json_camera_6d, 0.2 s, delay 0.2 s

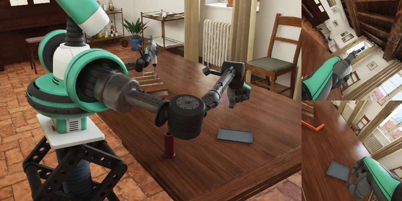R 331 26 1172, 5 91 42, 50 -39 77, 2, tips 18 35 106, 18 59 108, 7 44 75, -10 40 66, -21 39 60. L 69 -340 1804, 90 -39 19, 37 47 -80, 0, tips 69 -94 79, 21 -34 76, 5 -28 64, -11 -26 61, -26 -30 66. Base. Camera 706, -4 -91 -41
{"right": {"position": [0.331, 0.026, 1.172], "rotation": [-0.863, -0.170, 0.475, 0.502, -0.385, 0.774], "gripper": 0.002, "thumb": [0.018, 0.035, 0.106], "index": [0.018, 0.059, 0.108], "middle": [0.007, 0.044, 0.075], "ring": [-0.010, 0.040, 0.066], "little": [-0.021, 0.039, 0.060]}, "left": {"position": [0.069, -0.340, 1.804], "rotation": [-0.227, -0.788, -0.573, 0.372, 0.474, -0.798], "gripper": 0.000, "thumb": [0.069, -0.094, 0.079], "index": [0.021, -0.034, 0.076], "middle": [0.005, -0.028, 0.064], "ring": [-0.011, -0.026, 0.061], "little": [-0.026, -0.030, 0.066]}, "base": [0.000, 0.000, 0.000]}

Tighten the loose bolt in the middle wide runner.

{"right": {"position": [0.331, 0.026, 1.173], "rotation": [-0.863, -0.169, 0.477, 0.503, -0.386, 0.773], "gripper": 0.002, "thumb": [0.017, 0.034, 0.106], "index": [0.018, 0.059, 0.108], "middle": [0.007, 0.044, 0.075], "ring": [-0.011, 0.040, 0.066], "little": [-0.021, 0.039, 0.059]}, "left": {"position": [0.069, -0.334, 1.807], "rotation": [-0.227, -0.790, -0.570, 0.371, 0.471, -0.800], "gripper": 0.000, "thumb": [0.064, -0.095, 0.080], "index": [0.021, -0.034, 0.070], "middle": [0.005, -0.031, 0.059], "ring": [-0.011, -0.028, 0.057], "little": [-0.026, -0.031, 0.061]}, "base": [0.000, 0.000, 0.000]}
